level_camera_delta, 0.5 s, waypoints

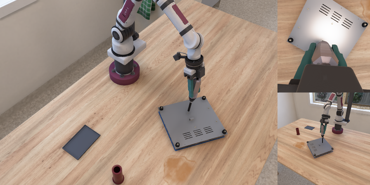R 245 789 651, 17 97 -19, -75 0 -67, 33. Camera 986, 1 77 63, 100 -1 0

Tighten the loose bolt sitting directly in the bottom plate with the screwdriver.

R499512500500501500467
